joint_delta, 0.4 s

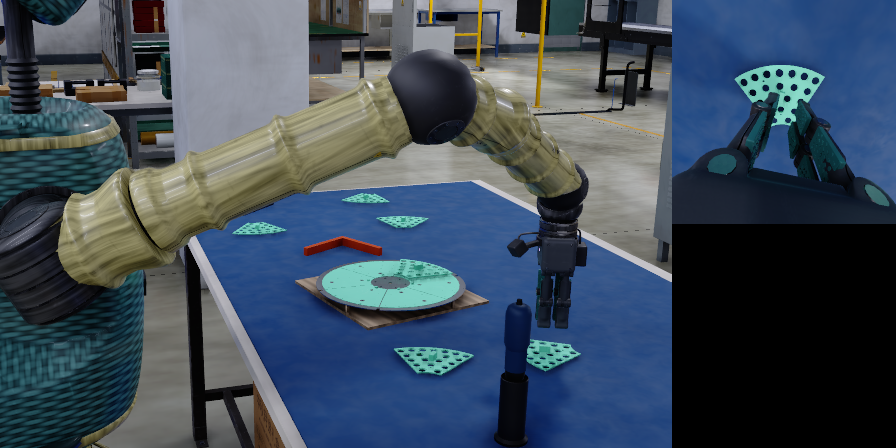R joints 117 16 43 77 -52 -63 64, 887 -84 74, 0 0 -100, 40 91 0, 24. Torso joints 503. Base. Camera 107 -1346 646, 28 92 -27, 96 -29 0

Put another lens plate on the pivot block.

R486502501499491509506500 T502 B500500500
